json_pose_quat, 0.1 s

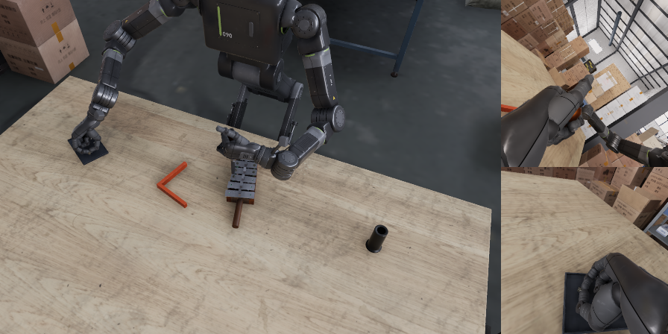R 533 -386 10, 27 21 -94, 63 -78 0, 0, tips 18 38 106, 20 52 108, 7 44 65, -10 42 57, -21 41 52. L 407 99 235, -56 -81 20, -83 55 -10, 0, tips 68 -94 79, 22 -32 70, 5 -30 61, -12 -28 58, -29 -50 72. Base. Camera 1167 517 1083, -58 -25 -77, -40 91 1
{"right": {"position": [0.533, -0.386, 0.010], "rotation": [0.057, -0.929, -0.327, -0.164], "gripper": 0.000, "thumb": [0.018, 0.038, 0.106], "index": [0.020, 0.052, 0.108], "middle": [0.007, 0.044, 0.065], "ring": [-0.010, 0.042, 0.057], "little": [-0.021, 0.041, 0.052]}, "left": {"position": [0.407, 0.099, 0.235], "rotation": [0.666, 0.264, -0.574, 0.397], "gripper": 0.000, "thumb": [0.068, -0.094, 0.079], "index": [0.022, -0.032, 0.070], "middle": [0.005, -0.030, 0.061], "ring": [-0.012, -0.028, 0.058], "little": [-0.029, -0.050, 0.072]}, "base": [0.000, 0.000, 0.000]}

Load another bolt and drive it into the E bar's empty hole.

{"right": {"position": [0.533, -0.382, 0.018], "rotation": [0.063, -0.927, -0.330, -0.167], "thumb": [0.018, 0.041, 0.105], "index": [0.020, 0.048, 0.106], "ring": [-0.011, 0.042, 0.057]}, "left": {"position": [0.401, 0.099, 0.247], "rotation": [0.667, 0.259, -0.579, 0.390], "thumb": [0.064, -0.096, 0.080], "index": [0.022, -0.035, 0.064], "middle": [0.005, -0.033, 0.058], "ring": [-0.012, -0.030, 0.054]}}
